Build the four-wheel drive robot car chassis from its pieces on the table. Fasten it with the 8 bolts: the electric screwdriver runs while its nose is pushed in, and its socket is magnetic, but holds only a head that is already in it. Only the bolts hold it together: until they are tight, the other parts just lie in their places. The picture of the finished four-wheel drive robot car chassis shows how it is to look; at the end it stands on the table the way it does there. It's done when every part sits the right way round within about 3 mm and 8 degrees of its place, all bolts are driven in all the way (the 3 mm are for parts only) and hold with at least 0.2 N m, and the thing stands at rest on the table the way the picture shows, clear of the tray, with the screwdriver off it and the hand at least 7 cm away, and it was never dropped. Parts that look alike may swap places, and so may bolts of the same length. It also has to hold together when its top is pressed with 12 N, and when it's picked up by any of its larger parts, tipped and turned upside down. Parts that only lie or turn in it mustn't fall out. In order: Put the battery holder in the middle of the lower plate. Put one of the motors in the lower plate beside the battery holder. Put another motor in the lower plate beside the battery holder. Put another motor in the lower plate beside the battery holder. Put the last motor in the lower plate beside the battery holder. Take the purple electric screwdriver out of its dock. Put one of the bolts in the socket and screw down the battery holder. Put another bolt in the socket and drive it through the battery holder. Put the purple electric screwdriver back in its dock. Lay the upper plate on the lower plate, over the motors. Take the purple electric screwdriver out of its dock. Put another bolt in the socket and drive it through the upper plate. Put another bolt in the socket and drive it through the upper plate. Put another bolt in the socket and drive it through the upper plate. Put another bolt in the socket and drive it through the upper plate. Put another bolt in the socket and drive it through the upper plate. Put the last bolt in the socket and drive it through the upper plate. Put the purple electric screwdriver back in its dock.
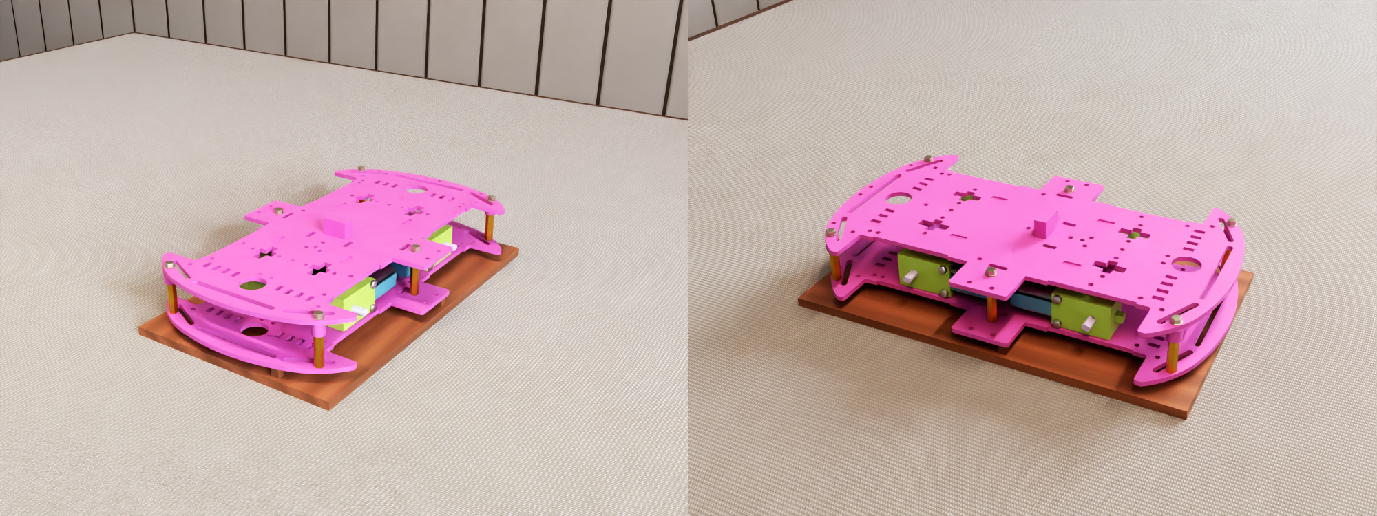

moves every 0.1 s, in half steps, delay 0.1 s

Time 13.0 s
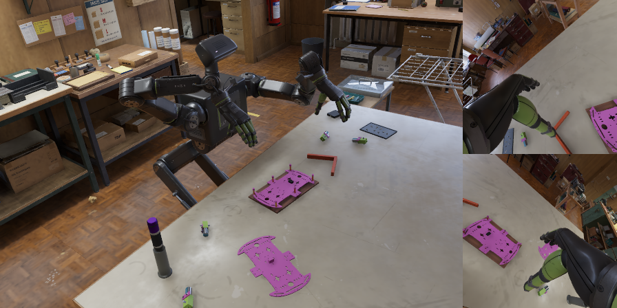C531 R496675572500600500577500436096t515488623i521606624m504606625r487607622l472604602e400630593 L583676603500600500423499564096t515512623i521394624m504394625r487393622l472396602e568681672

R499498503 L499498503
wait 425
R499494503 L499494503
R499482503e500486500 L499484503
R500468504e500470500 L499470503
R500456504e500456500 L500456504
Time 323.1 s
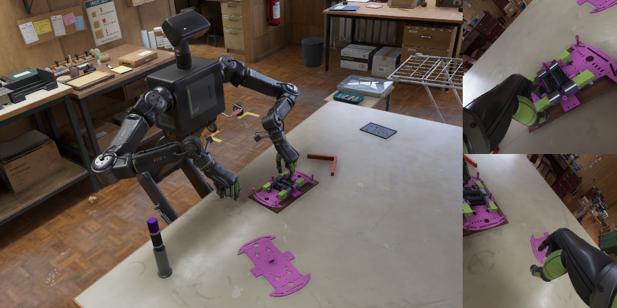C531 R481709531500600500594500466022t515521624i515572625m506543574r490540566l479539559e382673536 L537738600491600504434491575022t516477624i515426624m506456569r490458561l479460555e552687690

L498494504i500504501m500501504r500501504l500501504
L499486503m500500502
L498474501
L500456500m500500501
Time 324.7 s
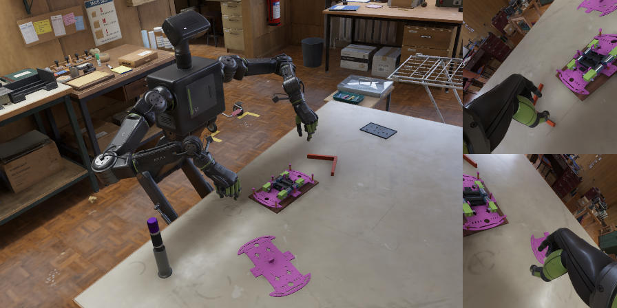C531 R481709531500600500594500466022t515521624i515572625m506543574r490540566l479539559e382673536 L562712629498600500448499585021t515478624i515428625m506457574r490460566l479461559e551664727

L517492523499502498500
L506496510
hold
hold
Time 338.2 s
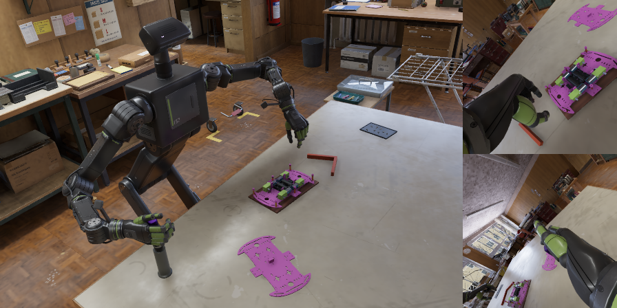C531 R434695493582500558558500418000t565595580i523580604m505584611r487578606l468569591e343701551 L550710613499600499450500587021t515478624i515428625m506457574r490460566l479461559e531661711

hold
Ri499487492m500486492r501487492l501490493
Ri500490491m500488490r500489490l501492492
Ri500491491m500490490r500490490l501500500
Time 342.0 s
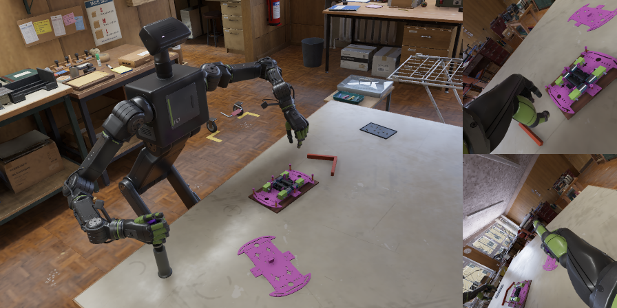C531 R435694494582499558558500418000t566595580i522552580m505550580r488550580l470554581e343701551 L550710613499600499450500587021t515478624i515428625m506457574r490460566l479461559e531661711

R498438501e483468485
R502424503i500499497r500499498
R504418502m500499497r500499497l500499499
R503416501
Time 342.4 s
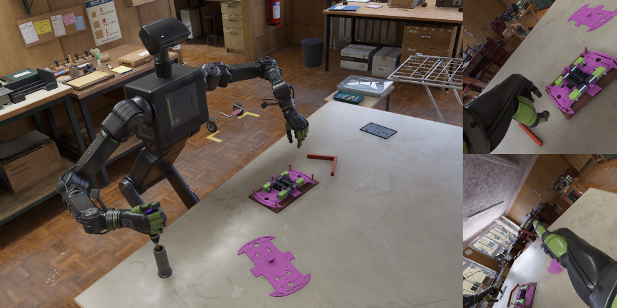C531 R434682493582498558558501418000t566595580i522552580m505550580r488549580l470553580e340696548 L550710613499600499450500587021t515478624i515428625m506457574r490460566l479461559e531661711

R501418502i500499497e486462478
R499424506r500499497
R499438506m500499497l500499499
R502456503498500501500
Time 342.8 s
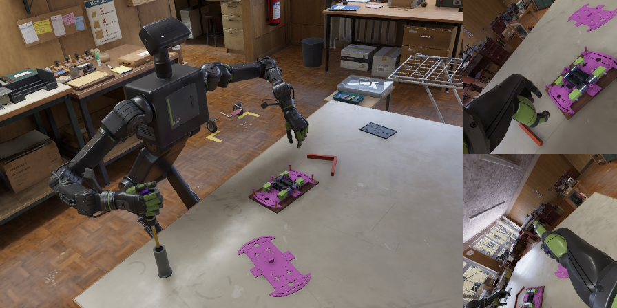C531 R435665494582498558558501418000t566595580i522552580m505549580r488548579l470553580e337688544 L550710613499600500450500587021t515478624i515428625m506457574r490460566l479461559e531661711

R503472501
Ri500499497m500499496r500499497
R500494500
hold
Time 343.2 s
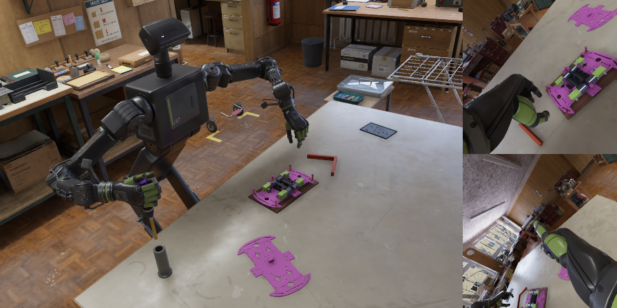C531 R435659494582499558558501418000t566595580i522551580m505549579r488548579l470552579e337685542 L550710613499600499450500587021t515478624i515428625m506457574r490460566l479461559e531661711

R499496503
Rr500499497
hold
hold
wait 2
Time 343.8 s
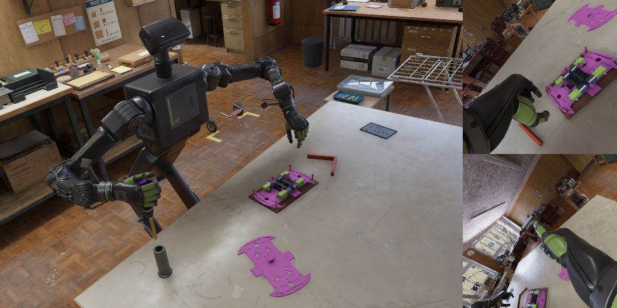C531 R435658494582499558558501418000t566595580i522551580m505548579r488547578l470552579e337686542 L550710613499600500450500587021t515478624i515428625m506457574r490460566l479461559e531661711

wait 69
Lt500501500i500499500
Lt500505501i500493501
Lt500516502i500482502
Lt500527501i500474500
Lt501526499i501474497
Lt500520497
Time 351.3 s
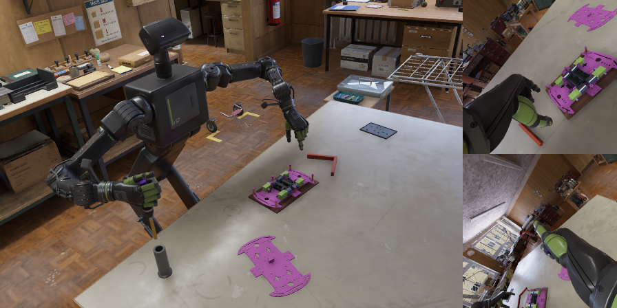C531 R435658494582499558558501418000t566595580i522551580m505548579r488547578l470552579e337686542 L550710613499600500450500587052t515498626i515406627m506457574r490460566l479461559e531661711

Li500492498
hold
hold
hold
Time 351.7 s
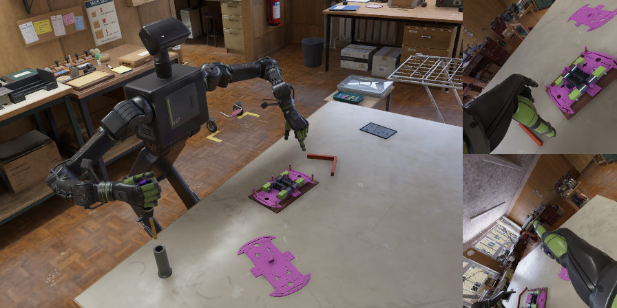C531 R435658494582499558558501418000t566595580i522551580m505548579r488547578l470552579e337686542 L550710613499600499450500587072t515512623i515394624m506457574r490460566l479461559e531661711

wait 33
B500501500
B500505500
B501511500
B501519500
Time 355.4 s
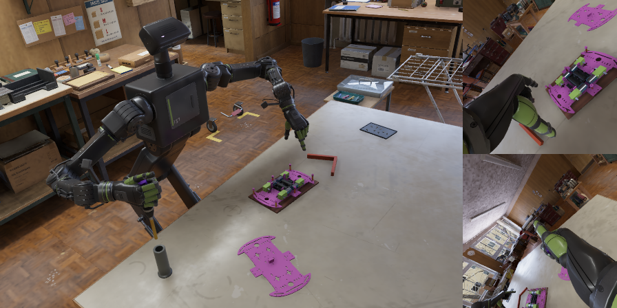C531 R435659494582498558558501418000t566595580i522551580m505548579r488547578l470552579e338686543 L550709614500600500450500587072t515512623i515394624m506457574r490460566l479461559e531661712

B502526500
B502532500
B502538500
B503544500
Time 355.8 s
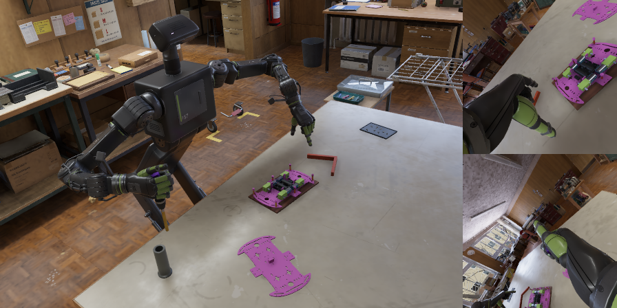C531 R445658504582499558558500418000t566595580i522551580m505548579r488547578l470552579e345685550 L559710623499600500450500587072t515512623i515394624m506457574r490460566l479461559e538661720

B503549500
B503553500
B504558500
B504561500
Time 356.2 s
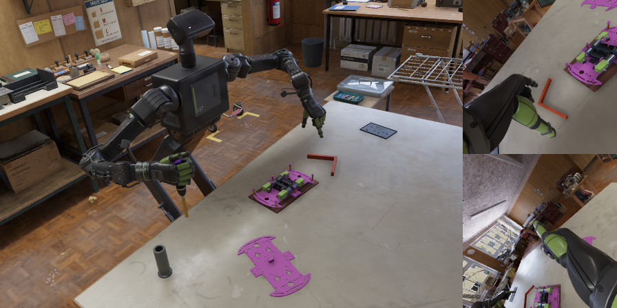C531 R460658520582499558558501418000t566595580i522551580m505548579r488547578l470552579e359685566 L574710639499600500450500587072t515512623i515394624m506457574r490460566l479461559e553661735

B504564499
B504566499
B504568500
B504569500
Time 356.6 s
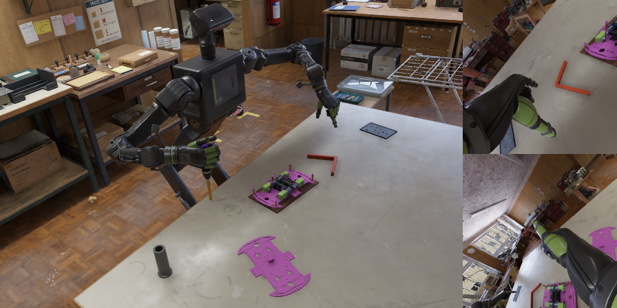C531 R477658538582499558558500418000t566595580i522551580m505548579r488547578l470552579e379686586 L592710657499600500450500587072t515512623i515394624m506457574r490460566l479461559e573661755

B505568500
B505568500
B504567500
B504564500
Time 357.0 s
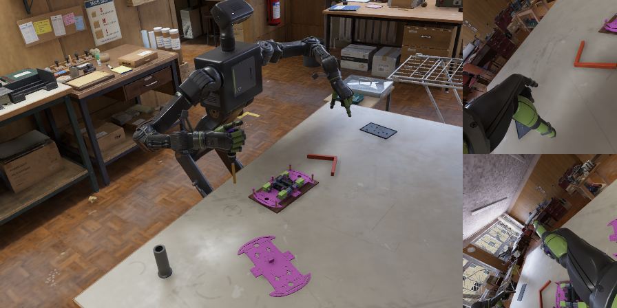C531 R498658560582499558558500418000t566595580i522551580m505548579r488547578l470552579e400686608 L613710679499600499450500587072t515512623i515394624m506457574r490460566l479461559e594661777

B504562500
B504559500
B503554500
B503550500
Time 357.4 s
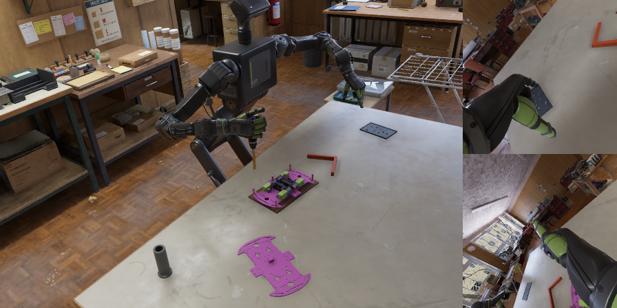C531 R519658582582499558558500418000t566595580i522551580m505548579r488547578l470552579e419686628 L634710701499600499450500587072t515512623i515394624m506457574r490460566l479461559e613661797

B503546500
B503540500
B502533500
B501527499
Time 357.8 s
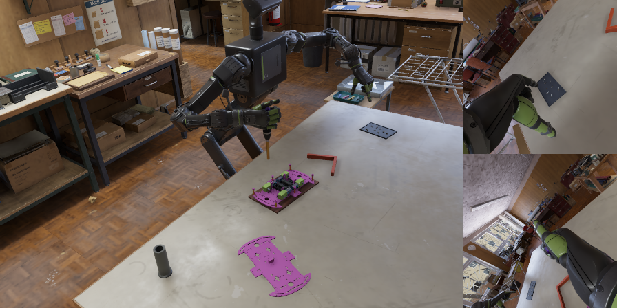C531 R532658595582499558558500418000t566595580i522551580m505548579r488547578l470552579e433686643 L646710714499600499450500587072t515512623i515394624m506457574r490460566l479461559e627661811

B501521500
B501514500
B501507500
hold
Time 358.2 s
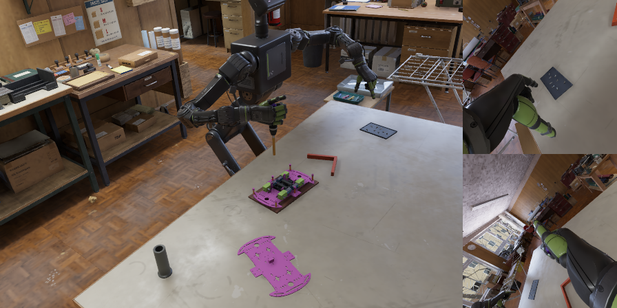C531 R538658602582499558558500418000t566595580i522551580m505548579r488547578l470552579e440686650 L653710721499600499450500587072t515512623i515394624m506457574r490460566l479461559e634661818

hold
hold
hold
hold
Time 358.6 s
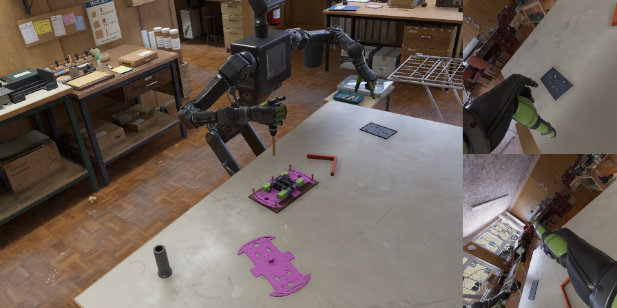C531 R538659601582499558558501418000t566595580i522551580m505548579r488547578l470552579e440686650 L653710721499600500450500587072t515512623i515394624m506457574r490460566l479461559e634661819

hold
hold
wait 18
Lt500491502i500508502
L503502493t500484501i500518498
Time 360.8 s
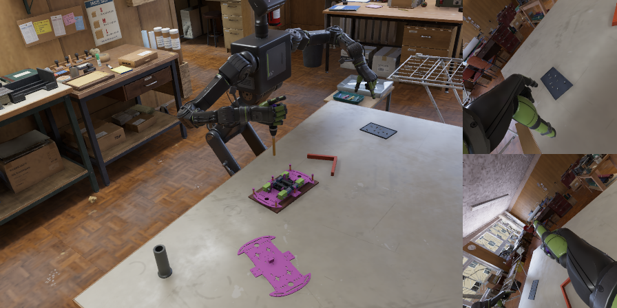C531 R538658602582499558558501418000t566595580i522551580m505548579r488547578l470552579e440686650 L653710721499600500450500587072t515512623i515394624m506457574r490460566l479461559e634661819

L506504487499502503500t500485500
L505504490t500489495i500513491
Lt500491490i501512484
Lt501489484i501511487
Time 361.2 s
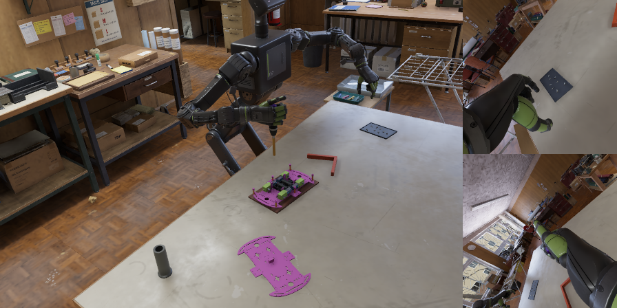C531 R538658602582499558558501418000t566595580i522551580m505548579r488547578l470552579e440686650 L654710719498600499451500587046t515496623i515413621m506457574r490460566l479461559e635662817

Lt501490486i501510491
Lt501489491i501509498
Lt501489497i502512500
Lt501488499i501512500
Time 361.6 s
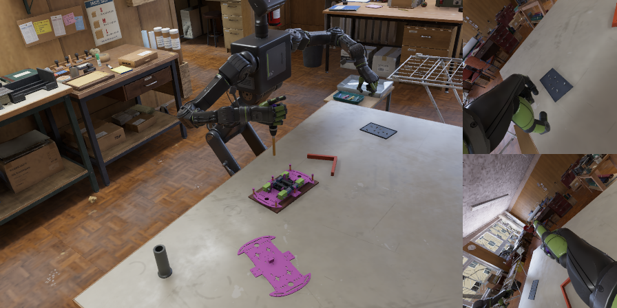C531 R538658602582499558558501418000t566595580i522551580m505548579r488547578l470552579e440686650 L654711719498600499451500587024t516481607i517429608m506457574r490460566l479461559e636662817

L499500498t501491500i501505500
L506508480498504501500i500504500
L514520455496508505500t500496500
L521530432496510509500t500503499i501505499m500500499
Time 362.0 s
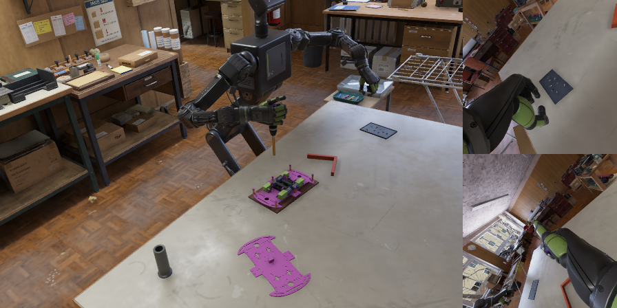C531 R538658602582499558558500418000t566595580i522551580m505548579r488547578l470552579e440686650 L655712715497600498453500588009t518471607i518437608m506457574r490460566l479461559e636663815

L523534421496510509500t500495496i502510495m500500497r500500497l500500498
L525536416495512510500t501488493i503515491l501500497
L523538417495512510500t501486494i502512493m500500497r500500497
L524546426494512509500t500503503i498492504m500500502r500500502l500500502
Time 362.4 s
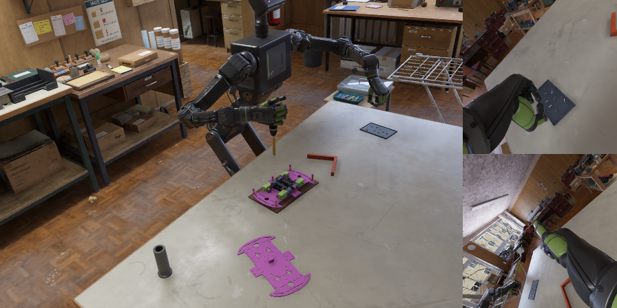C531 R538659601582499558558501418000t566595580i522551580m505548579r488547578l470552579e440686650 L659720697488599496461499592000t518463602i521450602m507457572r490460563l479461557e641671799

L522554438492512510500t499505503i498489506m500500503r500500502l500500502
L515560464494510509500t500505503i498490505m500500502
L508564490494508506500t500502502m500500501r500500501l500500501
L502558503497504502500r500500501
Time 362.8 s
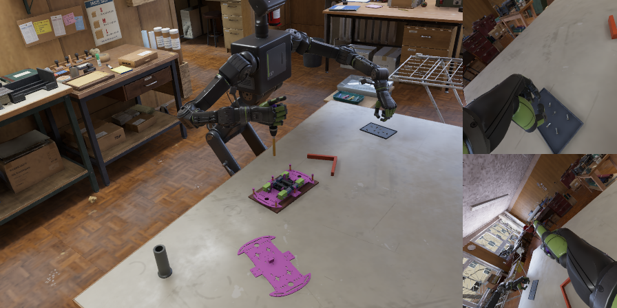C531 R538659601582499558558501418000t566595580i522551580m505548579r488547578l470552579e440686650 L663731686481598494468499595004t517467605i518440608m507457574r490460565l479461559e642679784

L499552506e493516493
L499538503
L500524500
L500512500
